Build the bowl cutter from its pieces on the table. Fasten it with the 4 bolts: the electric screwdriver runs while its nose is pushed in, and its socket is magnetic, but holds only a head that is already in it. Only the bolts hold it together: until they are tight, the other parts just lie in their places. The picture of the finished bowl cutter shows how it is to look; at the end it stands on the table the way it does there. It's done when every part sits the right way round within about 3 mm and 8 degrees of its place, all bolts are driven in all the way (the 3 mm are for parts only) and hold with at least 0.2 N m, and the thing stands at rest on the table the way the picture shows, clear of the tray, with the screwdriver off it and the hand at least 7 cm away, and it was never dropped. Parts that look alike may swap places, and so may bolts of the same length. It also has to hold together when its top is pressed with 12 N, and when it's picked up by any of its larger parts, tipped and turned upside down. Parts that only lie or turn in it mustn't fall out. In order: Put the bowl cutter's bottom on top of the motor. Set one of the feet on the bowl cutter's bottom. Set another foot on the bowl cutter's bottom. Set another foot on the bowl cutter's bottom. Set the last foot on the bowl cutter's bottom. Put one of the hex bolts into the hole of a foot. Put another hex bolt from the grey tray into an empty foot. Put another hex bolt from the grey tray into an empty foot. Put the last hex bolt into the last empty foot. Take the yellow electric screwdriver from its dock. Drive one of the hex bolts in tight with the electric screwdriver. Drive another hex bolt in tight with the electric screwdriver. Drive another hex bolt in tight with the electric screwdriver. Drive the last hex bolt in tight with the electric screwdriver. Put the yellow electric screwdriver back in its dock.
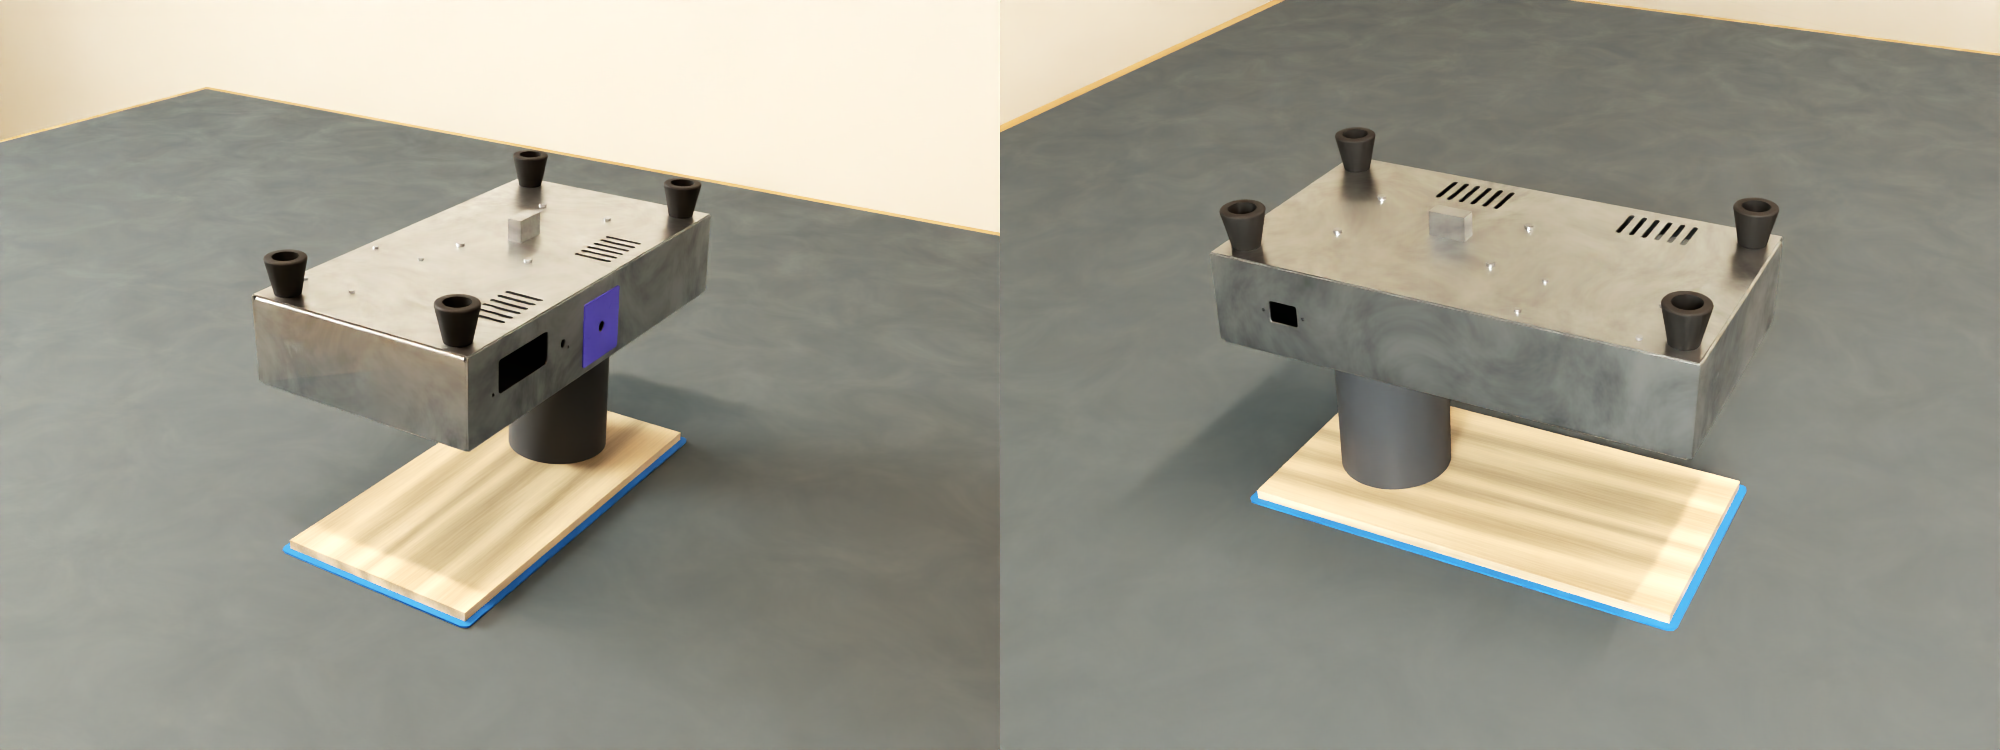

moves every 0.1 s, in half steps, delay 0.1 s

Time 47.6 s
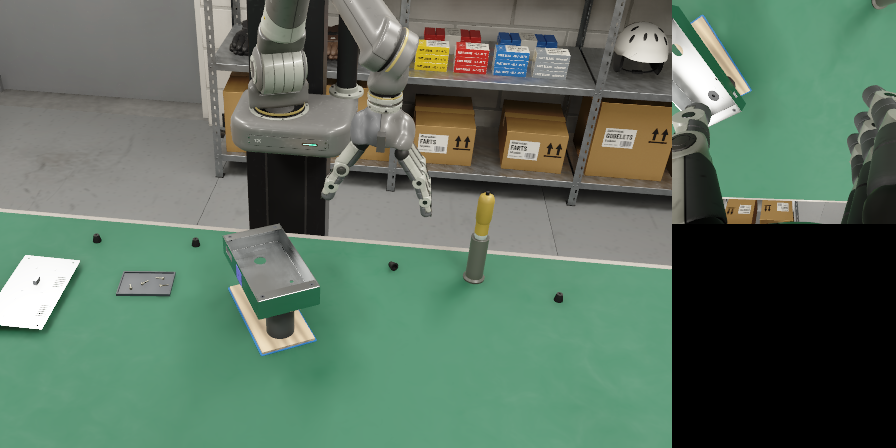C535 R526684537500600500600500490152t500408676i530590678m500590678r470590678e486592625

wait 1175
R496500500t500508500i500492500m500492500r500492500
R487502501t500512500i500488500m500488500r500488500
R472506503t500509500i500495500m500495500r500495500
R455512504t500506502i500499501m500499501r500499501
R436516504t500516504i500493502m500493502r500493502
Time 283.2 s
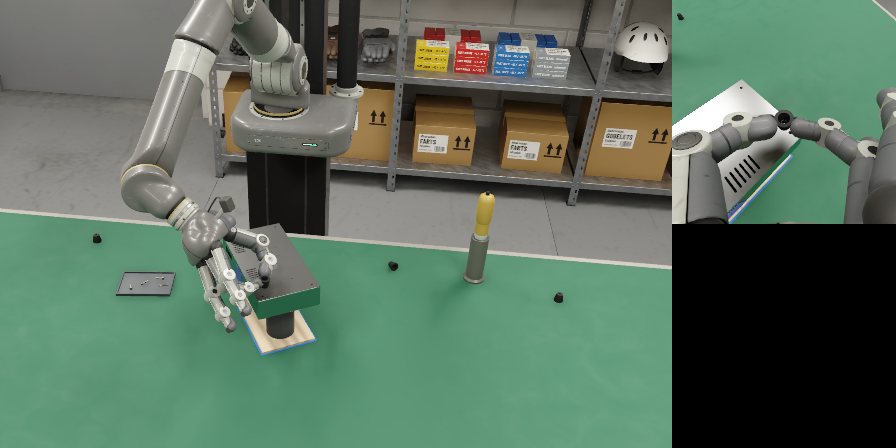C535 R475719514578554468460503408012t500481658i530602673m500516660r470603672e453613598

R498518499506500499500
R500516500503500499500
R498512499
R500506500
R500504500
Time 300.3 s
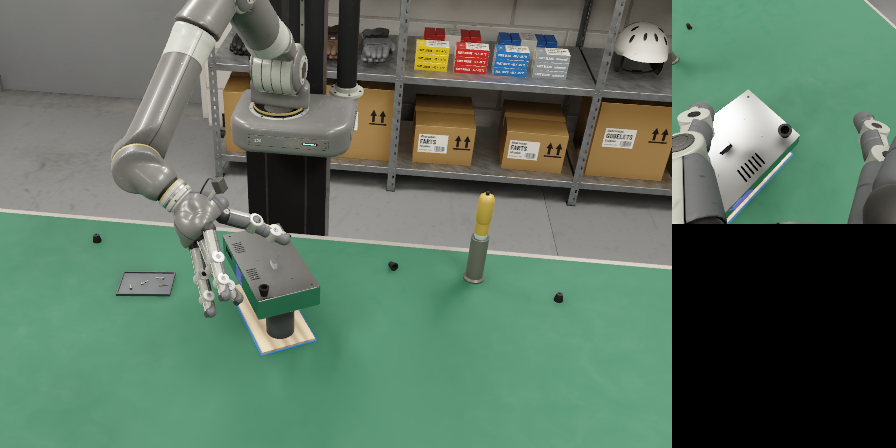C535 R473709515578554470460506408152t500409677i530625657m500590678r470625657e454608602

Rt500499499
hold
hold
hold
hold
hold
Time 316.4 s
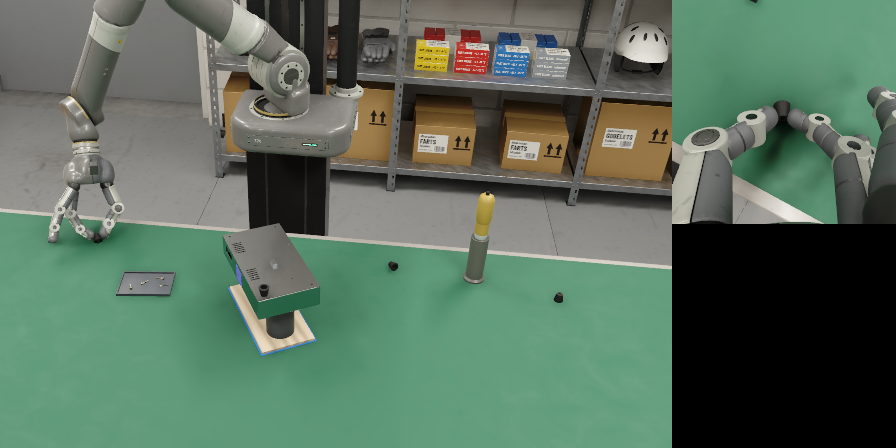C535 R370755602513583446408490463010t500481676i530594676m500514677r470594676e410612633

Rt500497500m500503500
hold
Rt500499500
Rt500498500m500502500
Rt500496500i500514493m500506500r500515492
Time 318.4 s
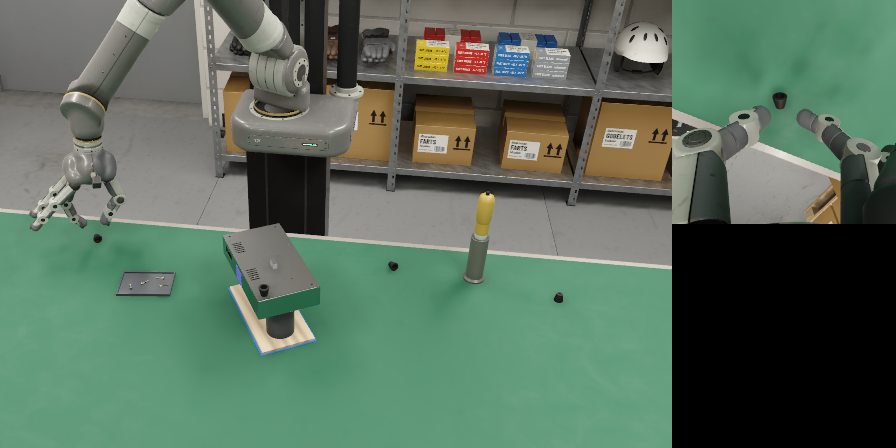C535 R370744602492600494407491463028t500473676i530624657m500524678r470622659e439602617

hold
hold
hold
R500500500
hold
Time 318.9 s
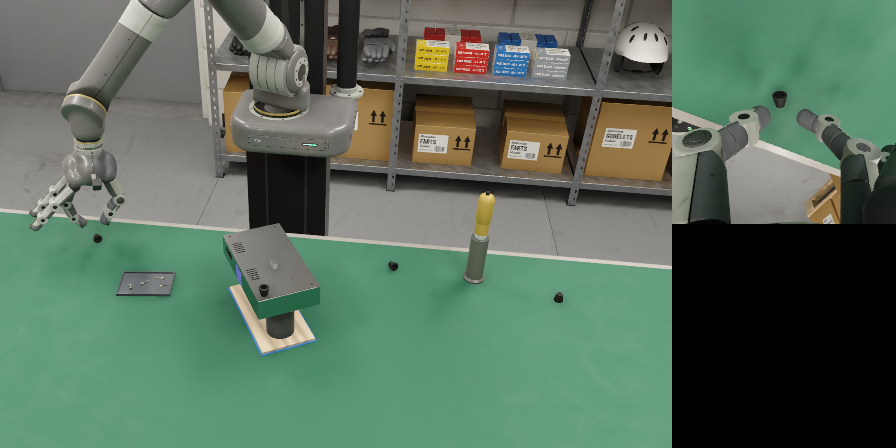C535 R371744602491600496408490463028t500473676i530624657m500524678r470622659e441602616

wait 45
Rt500495502m500506502
Rt500476507m500524506
Rt500457506m500546505
Rt500444499m500551499
Rt500451494m500544494
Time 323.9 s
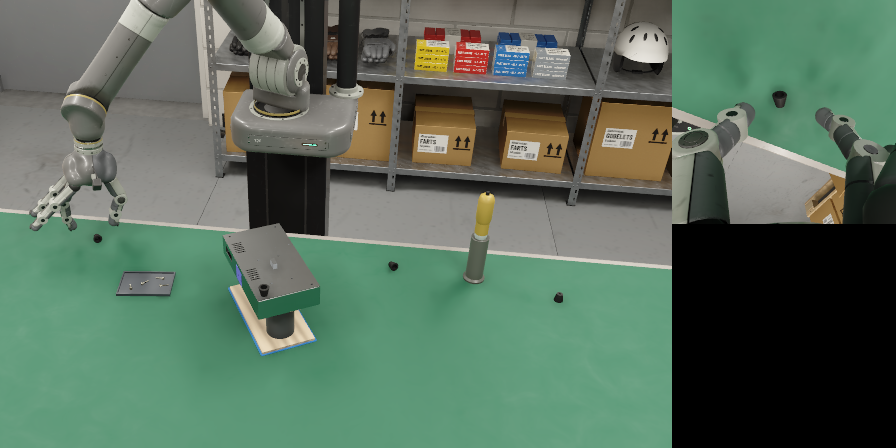C535 R371744602491600496408490463086t500447683i530624657m500556685r470622659e441602616

Rt500470493
hold
Rt500495498
hold
hold
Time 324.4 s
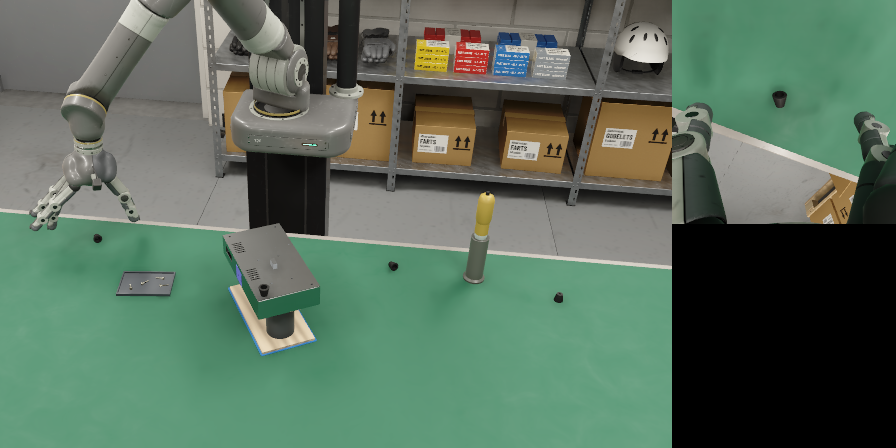C535 R371744602491600496408490463152t500408676i530624657m500590678r470622659e441602616

hold
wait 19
R500496500t500507500m500494500r500503497
R500488500t500512500m500488500
R500474500500498500500
R499456502t500509499m500490499r500503497
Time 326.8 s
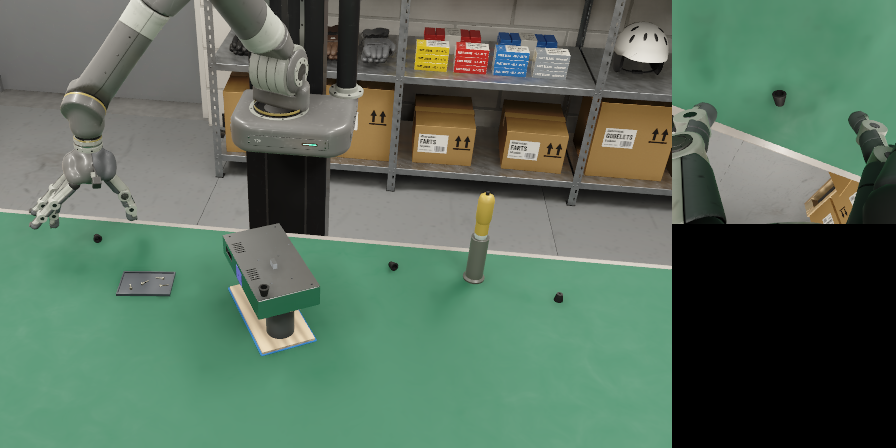C535 R371742602491600496408490463142t500416677i530624657m500581679r470622660e441602616

R499436502t500508499m500489499
R500416500501498498500t500507500m500489500
R500402500t500506499m500488500
R500398500t500507499m500487500
R500398500500498500500t500507499m500488500
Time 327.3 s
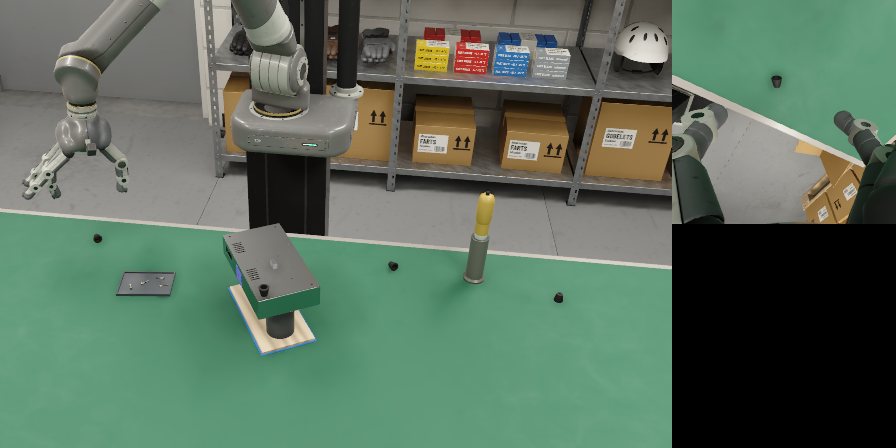C535 R370721602491600496408490462115t500427676i530624657m500565678r470621660e450594625

R499398497t500508500m500488500
R501396498503498499500t500509500m500488499
R500396500503498499500t500509500m500488495
R503432499501496498500t500510500m500488490
R503512499t500510500m500486484
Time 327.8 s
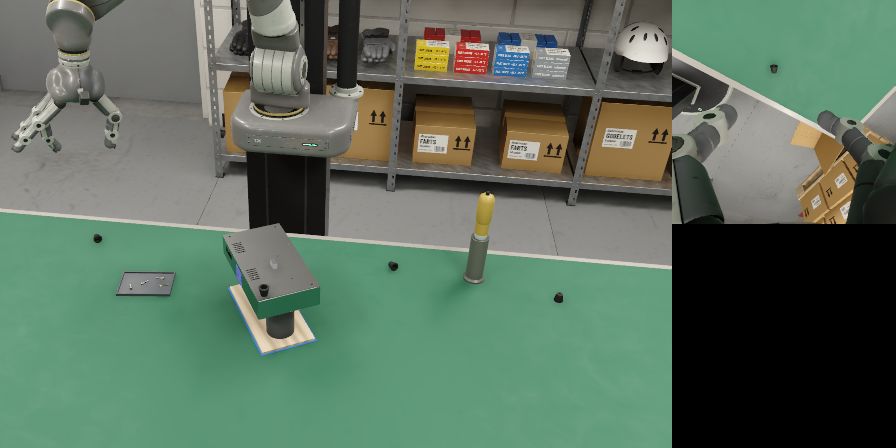C535 R371693602490599495409489460084t500438676i530624657m500545675r470621660e458586640

R500580496t500510500m500488487
R500604496503498499500t500510500m500489492
R502602501t500512493m500491497
R503602502500498500500t500512488m500489499
R503604499497498501500t500512485m500495500
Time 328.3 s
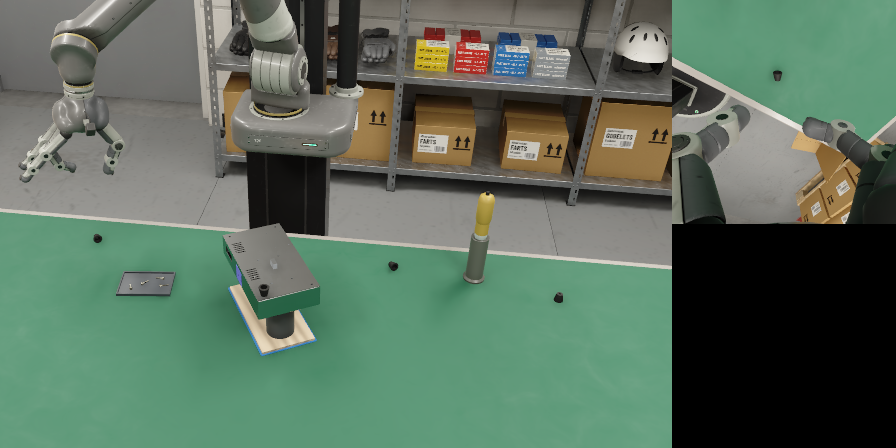C535 R371715601492600497410491458051t500453673i530624657m500527660r470621660e454590631

R501604498497498501500t500512487m500495500
R502598501499498502500t500509492
R502594501499498502500t500507497
R500582500t500506500
R497566501t500505501
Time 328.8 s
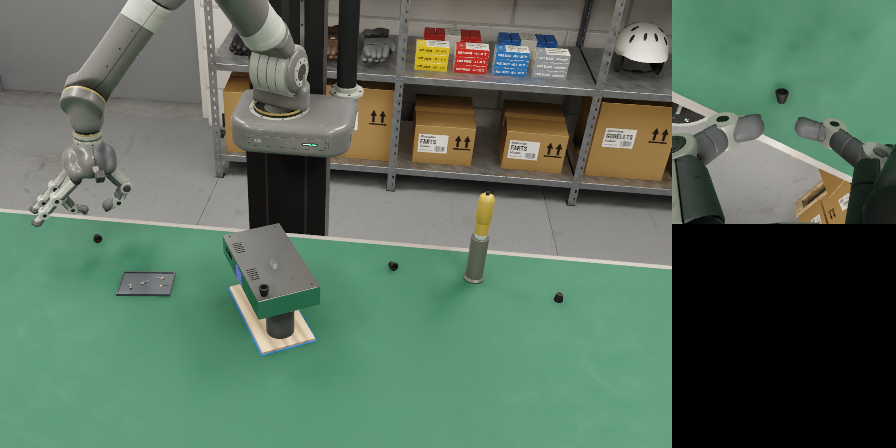C535 R372742601492600497411492456029t500469657i530624657m500521660r470621660e442599619

R498550499t500507500
R498532499
R500518500t500501500m500499500
R500506500t500502498i500497503m500494497r500502498
Rt500505497i500493506m500489495r500498502
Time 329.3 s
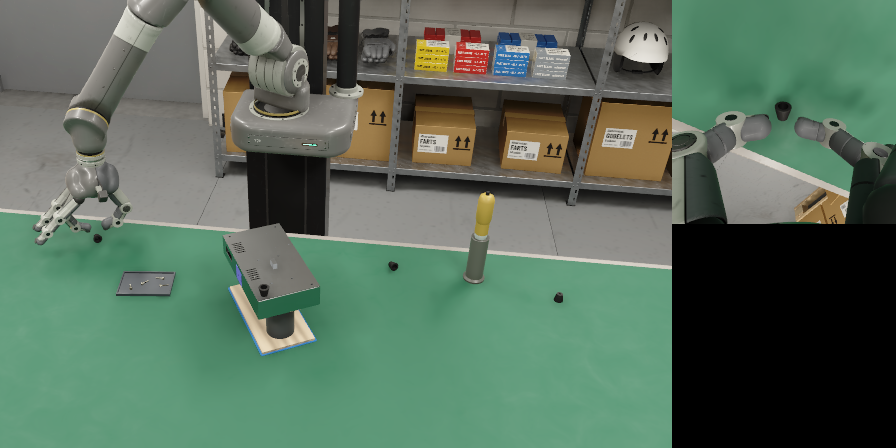C535 R371752601492600496411491456022t500475658i530624657m500520660r470621660e435605615

Rt500507496i500493506m500488494r500494505
Rt500501501i500502498m500505502r500502498
Ri500506495r500505495
Rr500505496
Rm500504502r500505496
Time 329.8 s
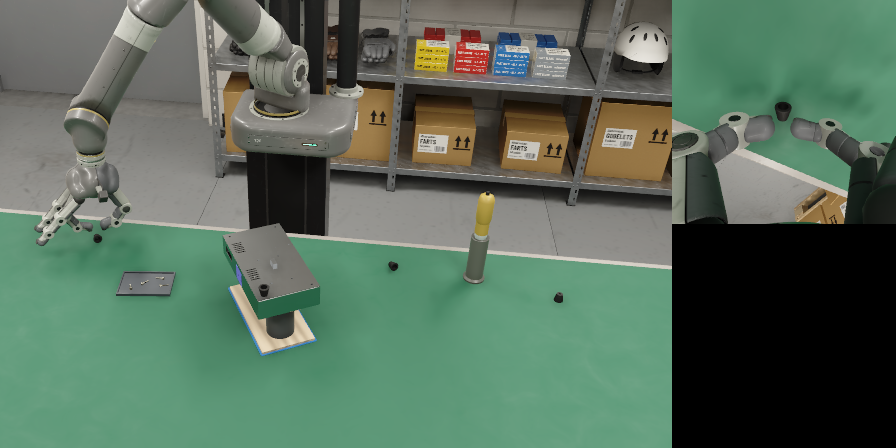C535 R371752601492600496411491456017t500478657i530624658m500518659r470618663e435605615

Rr500505496
Rr500505496
hold
hold
hold
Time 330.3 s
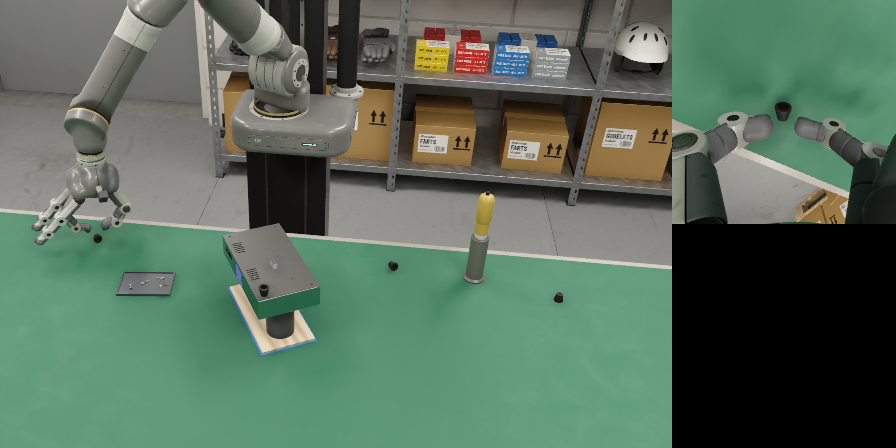C535 R371752601492600496411491456020t500477658i530625657m500521660r470624658e435605615

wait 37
R500502500
R500506500
R497514501
R497520501
R498520499
R500518500
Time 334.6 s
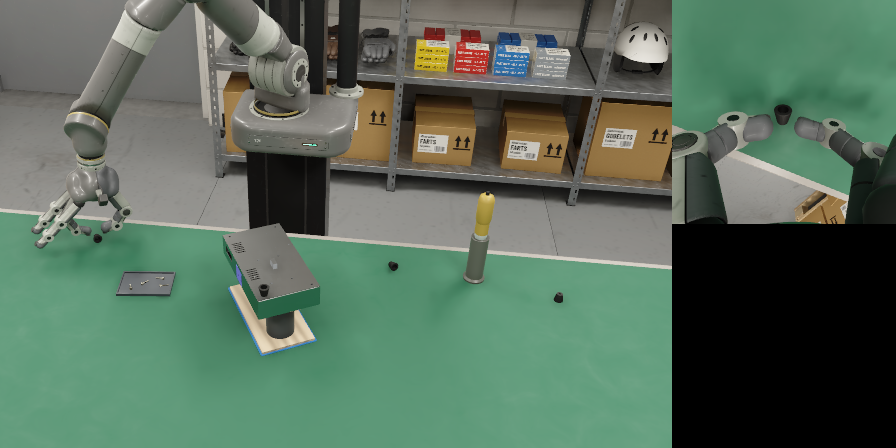C535 R371755601492600496411491456020t500477658i530625657m500521660r470624657e433607614

R500514500
R500508500e498508492
R500502500
hold
R500500500
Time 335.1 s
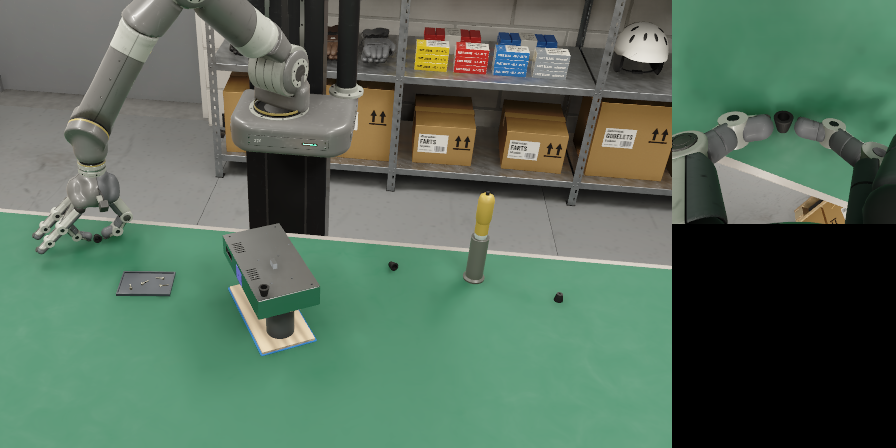C535 R371758601492600496411491456020t500477658i530625657m500521660r470624657e432609612

Rt500501500m500499500
Rt500503499i500497502m500496498r500497503
Ri500494505r500493506
Rt500503499i500492506m500496498r500493506
Ri500492506r500492506
Ri500492506m500498500r500492506
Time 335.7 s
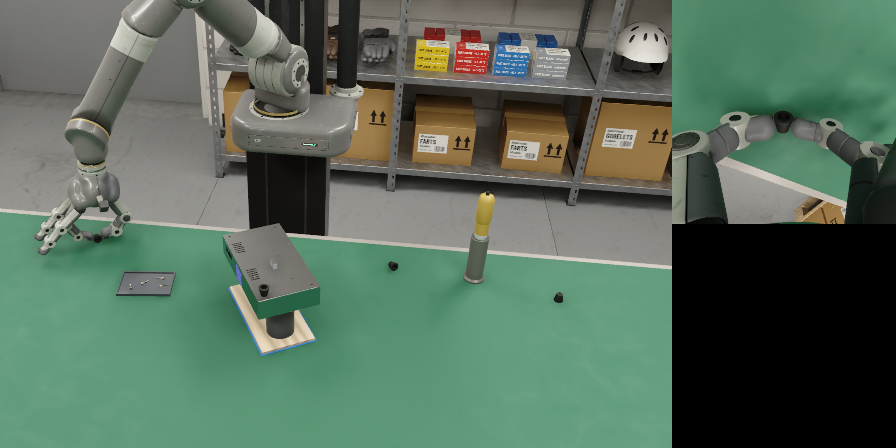C535 R371758601492600496411491456014t500480657i530620661m500517658r470619662e432609612

Rt500502500i500492505m500498500r500492506
Ri500492505r500492505
Ri500492505m500497499
Rt500502499i500493504
Ri500494504r500495503
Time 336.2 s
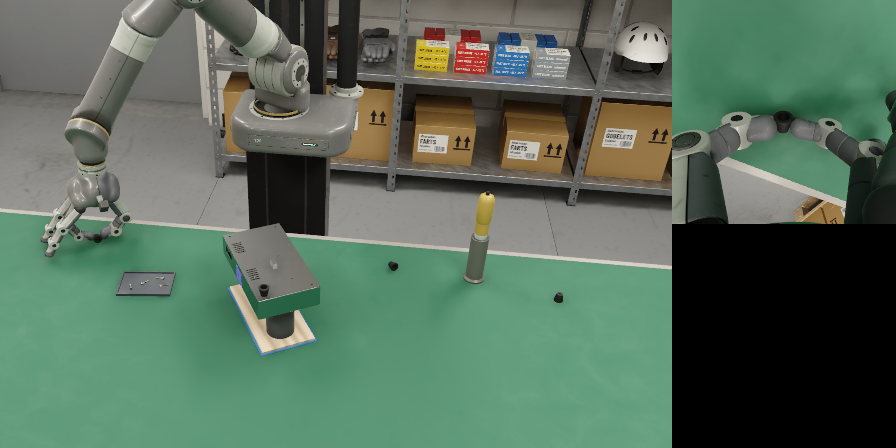C535 R371758601492600496411491456013t500481657i530608669m500516659r470607670e432609612

Rt500503499i500494503m500497499r500494503
hold
hold
Rm500496499r500499501
hold
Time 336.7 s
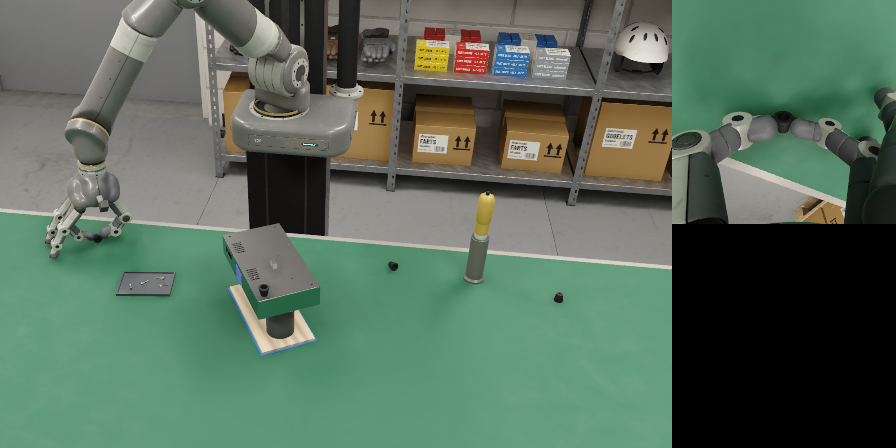C535 R371758601492600496411491456012t500481657i530600673m500516659r470601673e432609612

hold
Rm500495498r500499500
hold
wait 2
Rt500502500
hold
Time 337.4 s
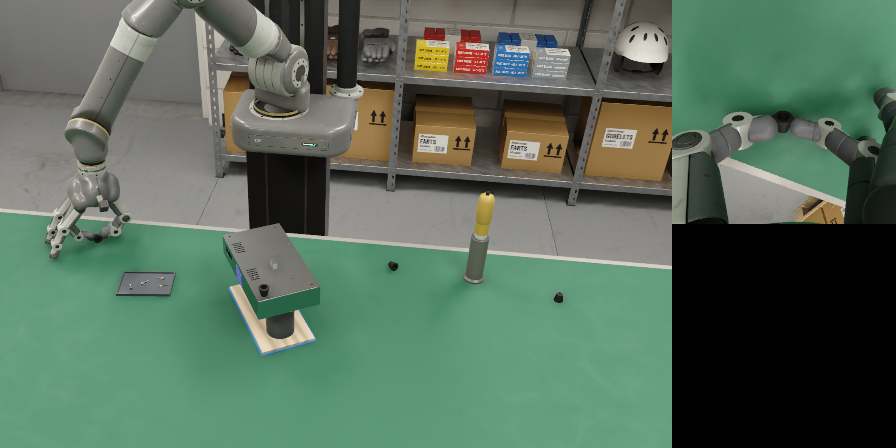C535 R371758601492600496411491456011t500482657i530599674m500516659r470600674e432609612

hold
hold
hold
R503496499
R504490498i500501500r500501500
R514480492
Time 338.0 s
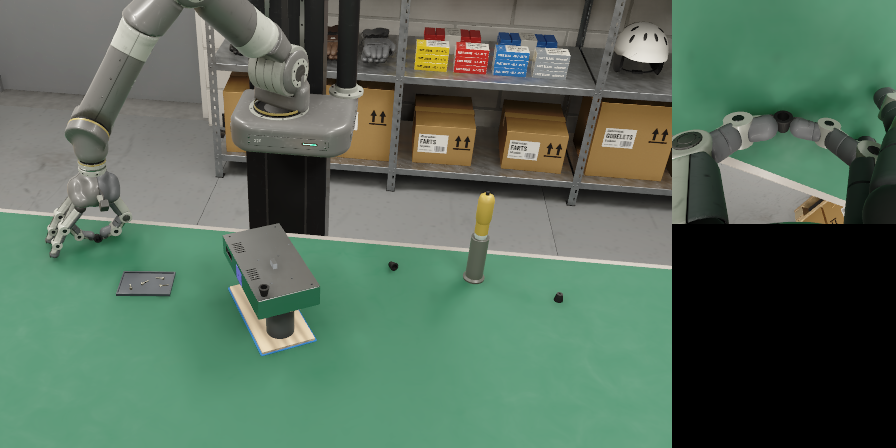C535 R371757601492600496411491456011t500482658i530600674m500516660r470600674e432609612

R531472484i500501500
R551464476503492495500i500501500r500501499
R565458468507476485500
R572458465502466482500
R573458463492460483500
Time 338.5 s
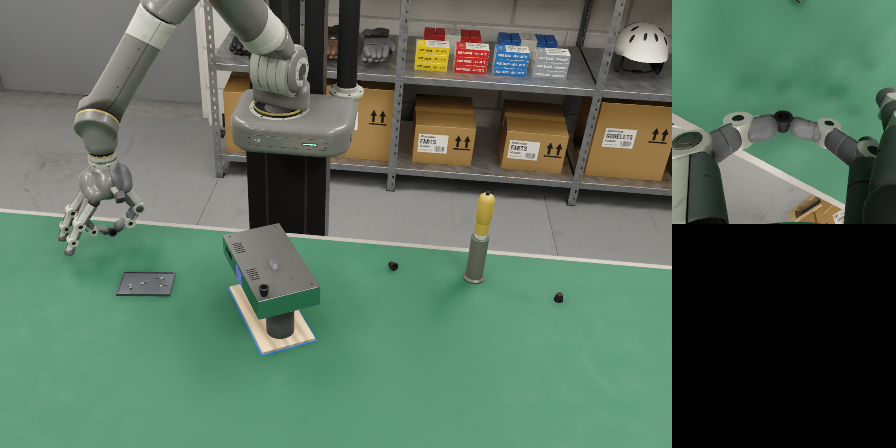C535 R383748595498600497416497445011t500482658i530602673m500516660r470601673e442603613

R575458464481462478500i500501499
R575460464473470471500
R572462465468478465500
R572462465466484460500
R572462465467486458500r500501500
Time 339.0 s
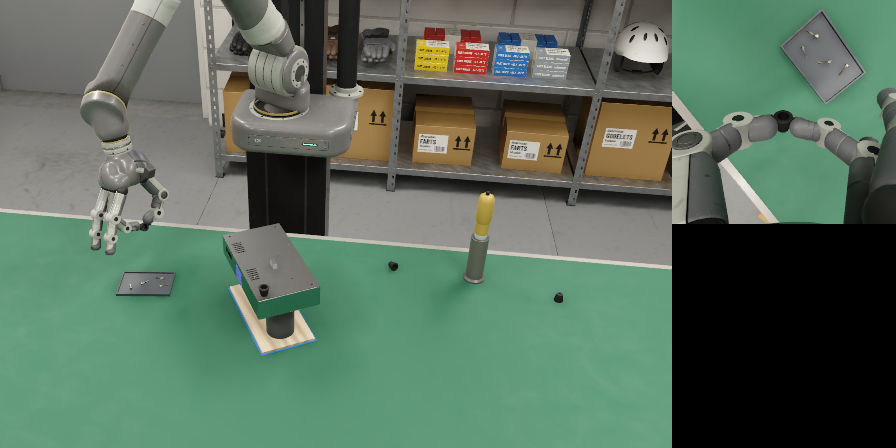C535 R404737585525594478435500424011t500482658i530602672m500516660r470602673e442595627

R570462464467488458500m500495497
R573462463466492457500
R573464463467494455500
R573464463468496454500m500496498
R573464463468498454500
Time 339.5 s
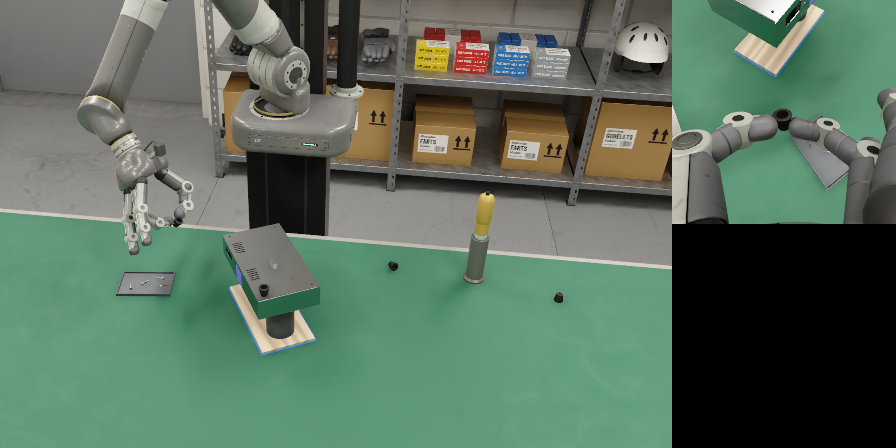C535 R426727574560568458443499418010t500482658i530603672m500515659r470603672e432597632

R573466463470498455500e449538484
R576468463471498453500
R574472462472500458500
R569476466478500467500
R562486473485500479500
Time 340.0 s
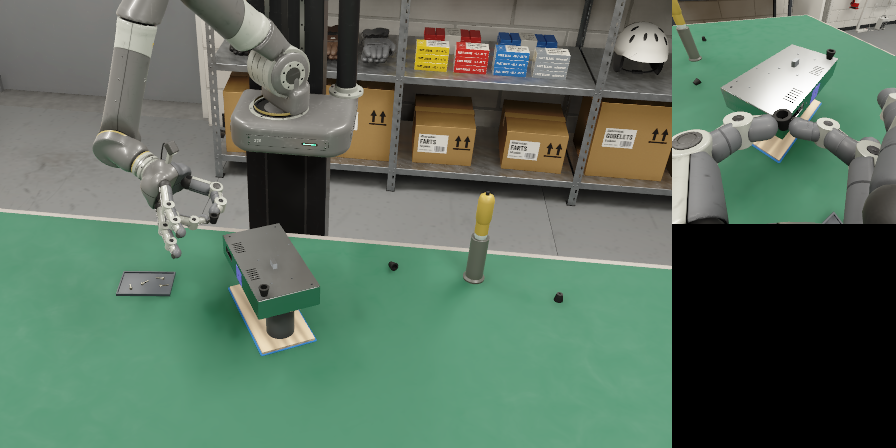C535 R447718564580528446444500417010t500482658i530603672m500515659r470603672e420606628

R550500477
R529508485
R511512493
R503512499
hold
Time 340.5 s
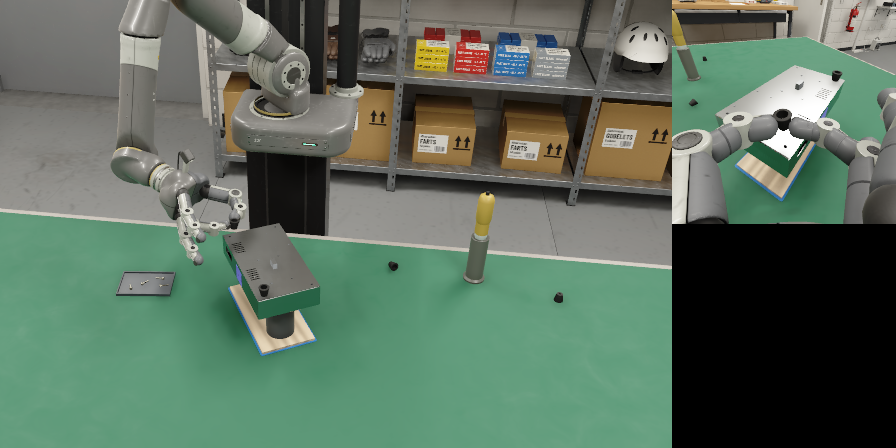C535 R456718559581520445444499417010t500482658i530603672m500515659r470603673e418610624

hold
hold
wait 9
R500500500501500498500
R498502499504500498500
R498506499507500497500
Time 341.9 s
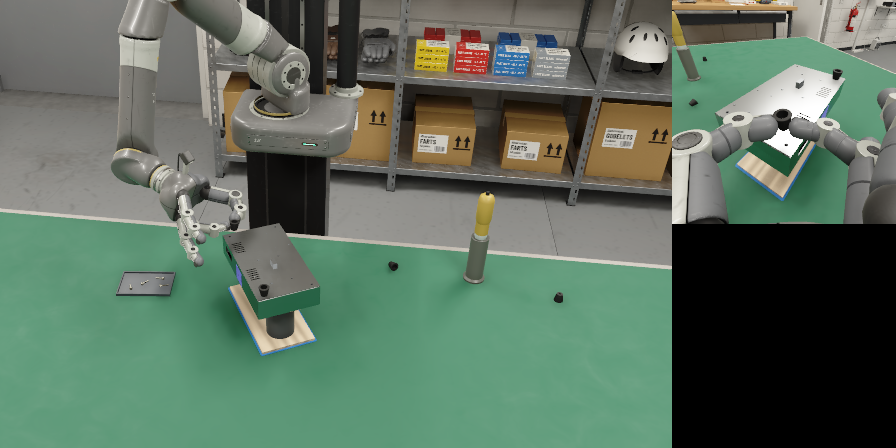C535 R456719559581520445444501417010t500482658i530603672m500515659r470603673e417611624

R498512499511500493500
R497518498516500489500
R495518497514500490500
R497514498508500495500
R500508500
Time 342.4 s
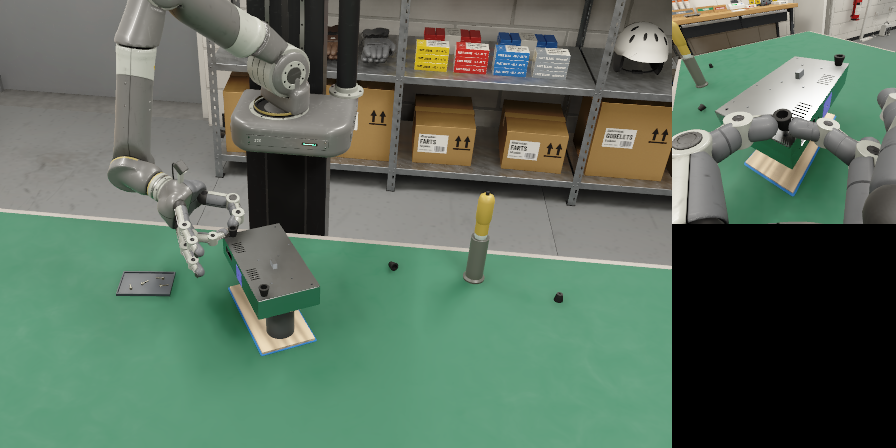C535 R455723559583520447445514418010t500482658i530603672m500515659r470603673e415614621

R502506501
hold
hold
Rt500501500m500499500
Rt500499500m500501500
Rt500498500m500502500
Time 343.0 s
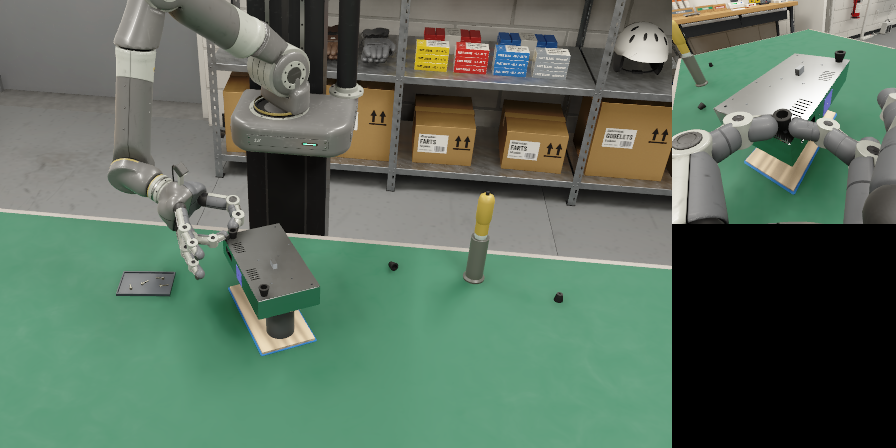C535 R455724559583521448445514418010t500482658i530603672m500515659r470603673e415615620

hold
hold
Rt500498500m500502500
Rt500496500m500505500
Rm500506500
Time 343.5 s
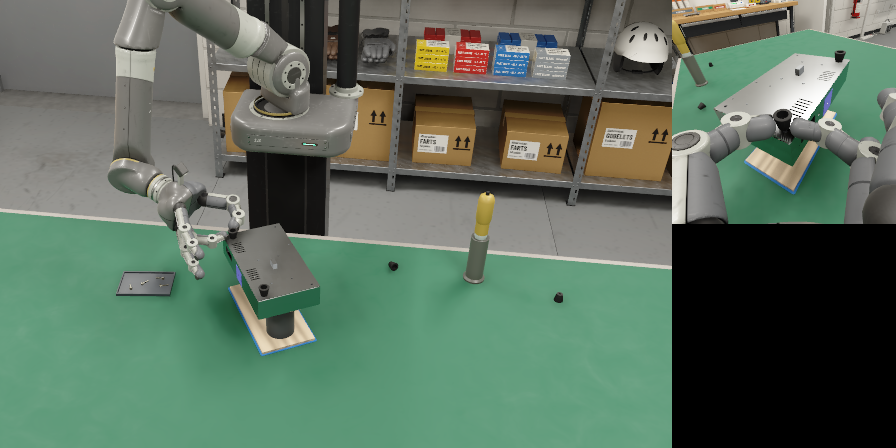C535 R455724559583521448445514418014t500479658i530603672m500517659r470603673e415615620

hold
Ri500505497m500502501r500505497
Ri500513492m500500501r500513492
Ri500517489r500516489
Ri500515489r500515489
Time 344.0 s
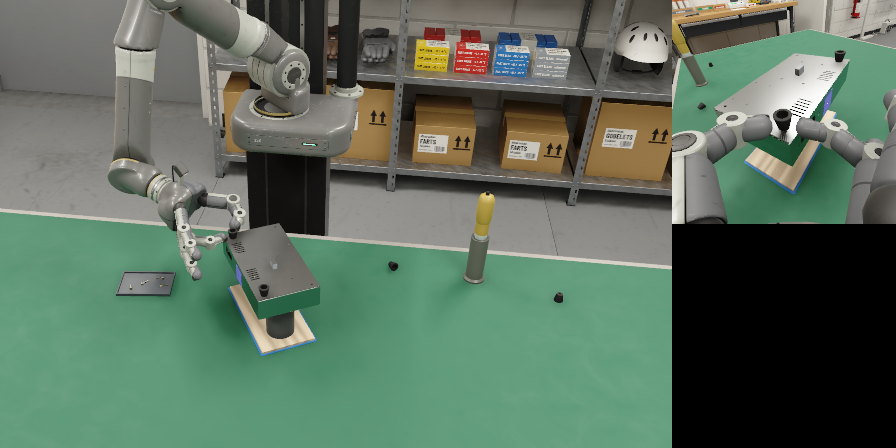C535 R455724559583521448445514418023t500476658i530611668m500522660r470611668e415615620

Ri500510492r500510492
Rr500506495
Ri500503497r500503497
hold
Ri500501499
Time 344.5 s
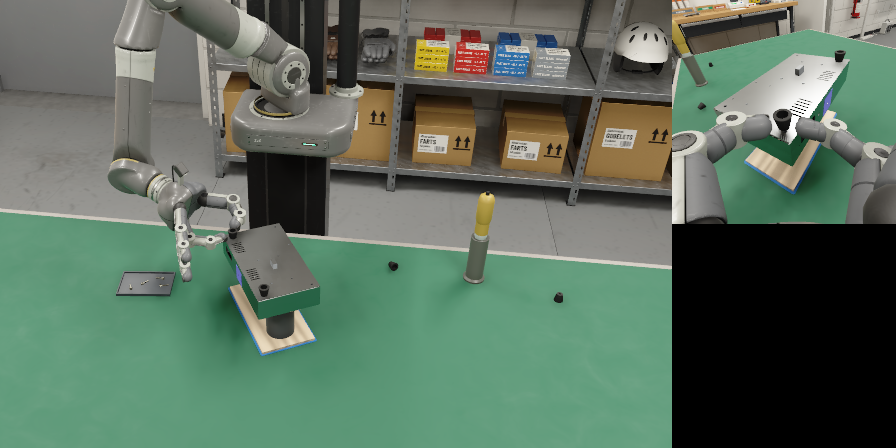C535 R455724559583521448445514418022t500476658i530623658m500521660r470623658e415615620

Ri500501499r500501499
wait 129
R496494502
R491482506t500501500
R495464508t500503499i500498502m500497499r500498502
R504450509501500503500t500504498i500495504m500493497r500494505
